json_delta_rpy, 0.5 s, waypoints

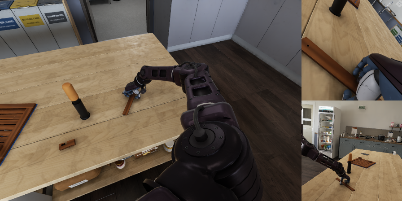R 515 -408 758, -4 1 -100, 90 44 -3, 21, tips 14 16 91, 14 62 91, 5 37 63, -8 34 55, -18 33 50. Base. Head -51 50. Camera 99 -63 1368, 41 -50 -77, -77 -63 0

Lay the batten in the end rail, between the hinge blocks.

{"arm": {"position": {"x": -0.1, "y": 0.2, "z": -1.9}, "rotation": {"roll": 0.0, "pitch": 0.1, "yaw": 0.0}, "grip": 0.17, "thumb": {"thumb_x": 0.0, "thumb_y": 5.0, "thumb_z": 0.0}, "index": {"index_x": 0.1, "index_y": -4.1, "index_z": 0.8}, "middle": {"middle_x": 0.0, "middle_y": 0.0, "middle_z": 0.1}, "ring": {"ring_x": 0.0, "ring_y": 0.1, "ring_z": -0.3}, "little": {"little_x": 0.0, "little_y": 0.1, "little_z": -0.5}}}
